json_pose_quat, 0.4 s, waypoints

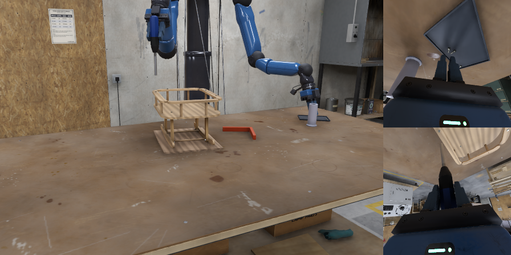R 649 -380 412, 57 -23 -79, 39 92 1, 36. L 555 435 37, 32 12 -94, -34 94 0, 10. Base. Camera 1982 -561 406, -94 23 -26, 24 97 0
{"right": {"position": [0.649, -0.380, 0.412], "rotation": [0.319, 0.187, 0.927, -0.061], "gripper": 0.036}, "left": {"position": [0.555, 0.435, 0.037], "rotation": [0.172, -0.172, 0.970, 0.031], "gripper": 0.010}, "base": [0.000, 0.000, 0.000]}

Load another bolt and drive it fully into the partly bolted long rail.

{"right": {"position": [0.648, -0.379, 0.413], "rotation": [0.320, 0.187, 0.927, -0.062], "gripper": 0.000}, "left": {"position": [0.555, 0.435, 0.026], "rotation": [0.171, -0.187, 0.967, 0.034]}}
